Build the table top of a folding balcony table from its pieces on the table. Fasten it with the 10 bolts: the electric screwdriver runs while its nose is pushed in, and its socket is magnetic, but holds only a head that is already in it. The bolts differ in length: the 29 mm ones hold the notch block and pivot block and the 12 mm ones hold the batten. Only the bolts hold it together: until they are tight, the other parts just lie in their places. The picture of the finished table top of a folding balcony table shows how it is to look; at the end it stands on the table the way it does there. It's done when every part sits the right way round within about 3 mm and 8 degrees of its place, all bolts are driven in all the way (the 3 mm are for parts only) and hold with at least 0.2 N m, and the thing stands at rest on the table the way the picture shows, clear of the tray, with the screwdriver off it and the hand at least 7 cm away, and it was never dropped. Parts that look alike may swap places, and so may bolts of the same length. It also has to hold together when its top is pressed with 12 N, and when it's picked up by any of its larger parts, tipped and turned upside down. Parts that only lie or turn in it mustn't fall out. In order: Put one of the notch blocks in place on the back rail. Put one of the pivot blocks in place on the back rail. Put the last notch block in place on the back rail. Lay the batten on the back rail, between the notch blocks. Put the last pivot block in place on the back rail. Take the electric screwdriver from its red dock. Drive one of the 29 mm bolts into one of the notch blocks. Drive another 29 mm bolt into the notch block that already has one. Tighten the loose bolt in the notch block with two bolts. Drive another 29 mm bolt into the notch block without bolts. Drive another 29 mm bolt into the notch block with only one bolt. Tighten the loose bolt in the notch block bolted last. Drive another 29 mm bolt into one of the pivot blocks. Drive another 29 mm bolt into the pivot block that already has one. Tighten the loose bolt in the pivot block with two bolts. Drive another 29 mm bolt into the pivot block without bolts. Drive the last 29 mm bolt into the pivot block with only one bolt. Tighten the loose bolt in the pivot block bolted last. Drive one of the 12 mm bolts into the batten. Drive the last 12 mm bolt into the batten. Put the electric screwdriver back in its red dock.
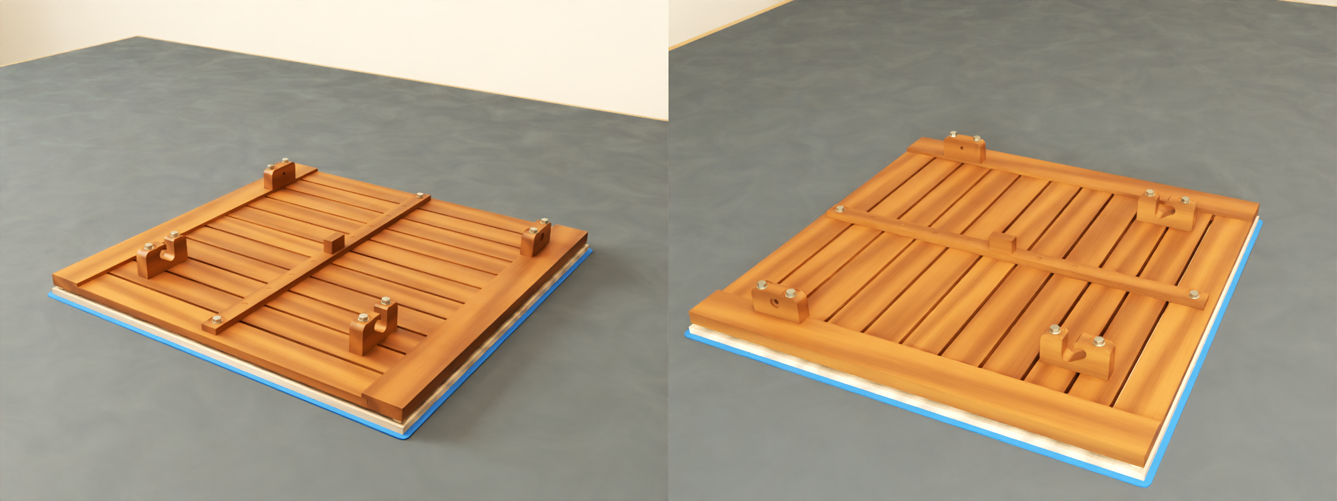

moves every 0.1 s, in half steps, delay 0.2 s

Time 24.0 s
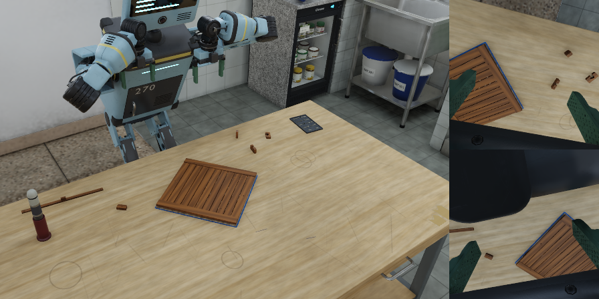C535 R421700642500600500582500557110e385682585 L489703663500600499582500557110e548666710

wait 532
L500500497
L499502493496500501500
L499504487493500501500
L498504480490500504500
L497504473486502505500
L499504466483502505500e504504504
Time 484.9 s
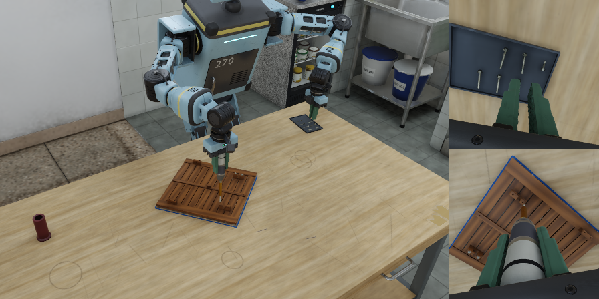C535 R503739559501600499418500443031e445685613 L613777712499600499552500415012e643686773

L501520501
L501510501
hold
hold
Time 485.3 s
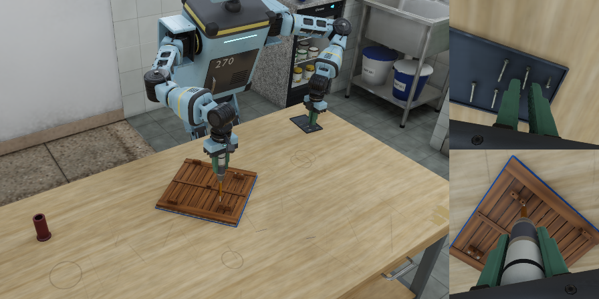C535 R503739559501600499418500443031e445685613 L613784713499600500555500416012e643688772

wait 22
R501500499
R503502497
R504504496
R503504497
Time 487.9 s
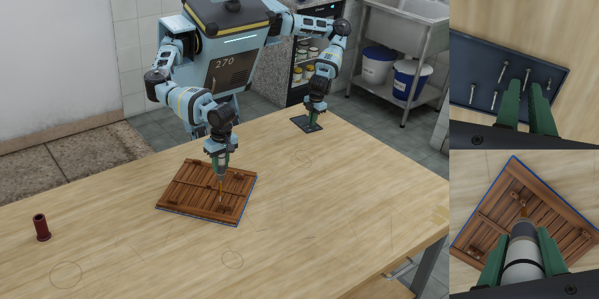C535 R503739559501600499418501443031e446686612 L613784713499600499554500416012e643688772

R501504499
R499504499
R500504500
R503504500
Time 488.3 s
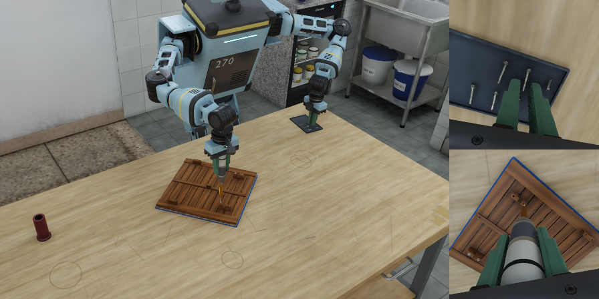C535 R504741558501600499418500443031e447686612 L613784713499600499554500416012e643688772

R503502500
R500502500
R499506499
R500508500
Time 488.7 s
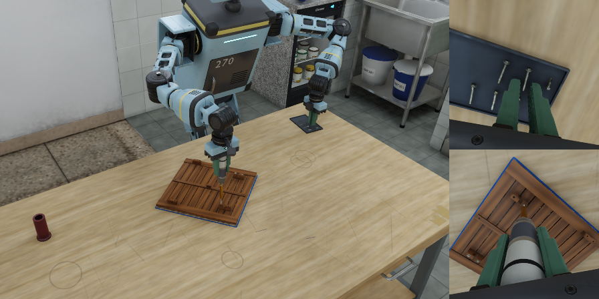C535 R504742558501600499418500443031e447687612 L613784713499600499554500416012e643688772

R500498500
hold
hold
hold
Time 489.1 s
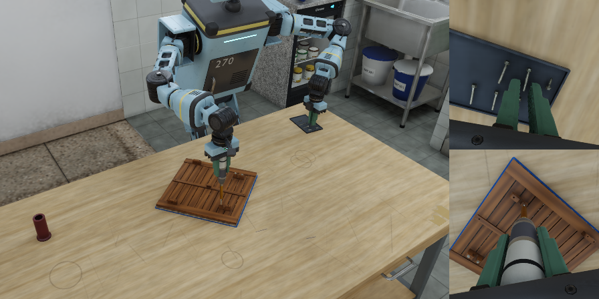C535 R504742558501600499418500443031e447687612 L613784713499600499554500416012e643688772

hold
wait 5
R501496501
hold
R501496501
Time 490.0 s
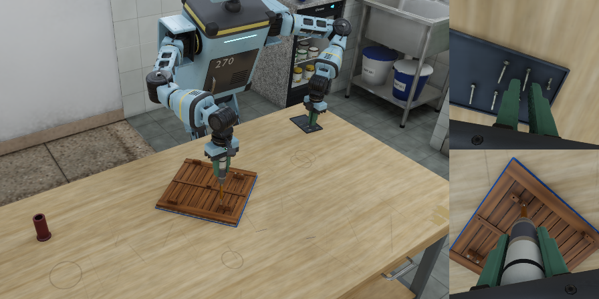C535 R504742558501600499418500443031e447687612 L613784713499600499554500416012e643688772

R500498503
hold
R500502500
hold
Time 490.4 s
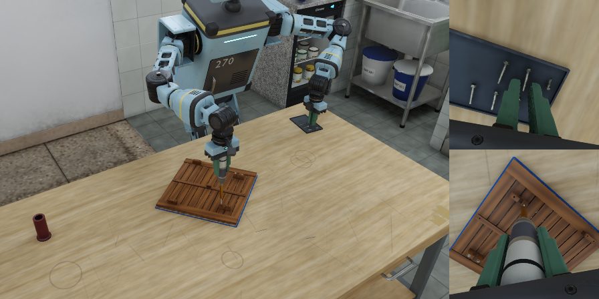C535 R504742559501600499418500443031e447687612 L613784713499600499554500416012e643688772

R501504501
R501506501
R499508501
R499508501
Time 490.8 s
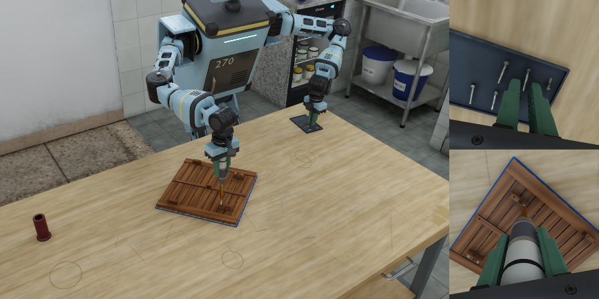C535 R504743559501600499418500443031e447687612 L613784713499600499554500416012e643688772

R499510501
R500510500
R500508500
R500506500
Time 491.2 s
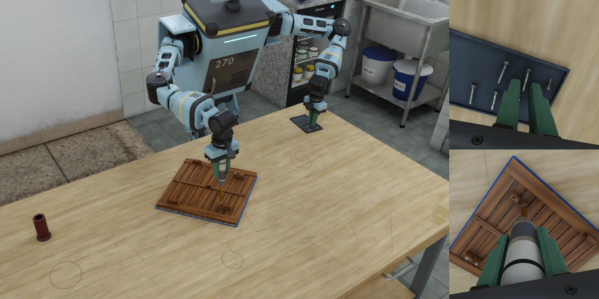C535 R504746559501600499418501443031e447688613 L613784713499600499554500416012e643688772

R499504499
R499504499
R500504500
R500504500
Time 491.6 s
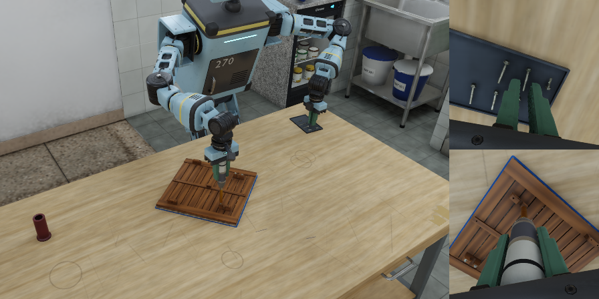C535 R504747559501600499418501443031e447689613 L613784713499600499554500416012e643688772

R499502501
R500504500
R500506500
R500498500
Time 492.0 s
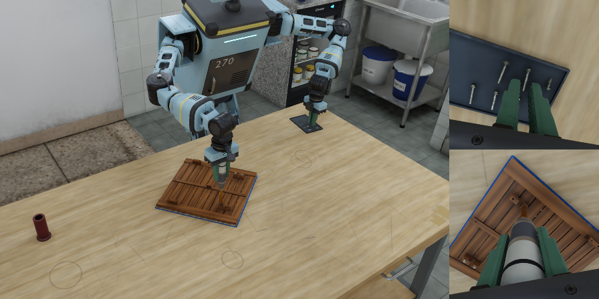C535 R504748559501600499418500443031e447689613 L613784713499600499554500416012e643688772

hold
hold
hold
hold
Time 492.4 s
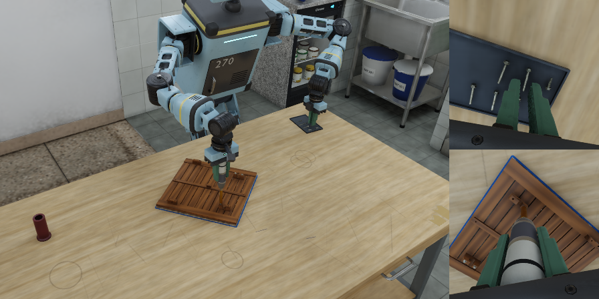C535 R504748559501600499418501443031e447689613 L613784713499600499554500416012e643688772

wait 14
R500500500
hold
R500502500
hold
R501502501
R500500503
R499500501
R497500500500500500500
